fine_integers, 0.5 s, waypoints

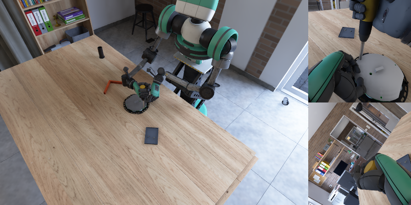R 460 48 957, -65 75 12, 76 64 7, 0, tips 36 64 103, 20 35 71, 5 34 70, -9 31 65, -21 30 62. L 453 -42 780, 58 -33 -74, -50 -86 -1, 3, tips 17 -34 106, 18 -60 108, 6 -44 74, -10 -40 66, -21 -39 60. Base. Camera 1036 639 1774, -46 -47 -75, -72 69 1
45970,4847,95698,-5724,-13789,-7640,0,3597,6357,10259,1961,3512,7127,547,3400,7013,-925,3058,6502,-2146,3010,6218,45336,-4159,78030,26776,-7298,10317,337,1747,-3356,10626,1836,-6030,10777,616,-4355,7398,-1004,-4016,6641,-2085,-3921,5982,0,0,0

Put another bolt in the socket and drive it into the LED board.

46003,4849,95560,-5799,-13700,-7631,0,3419,6620,10137,2150,4405,5720,518,4401,6018,-1012,4370,5231,-2183,4090,4709,45347,-4158,77698,26778,-7294,10304,292,1754,-3421,10659,1813,-5952,10797,614,-4346,7396,-1010,-4066,6642,-2064,-3917,5981,0,22,-7
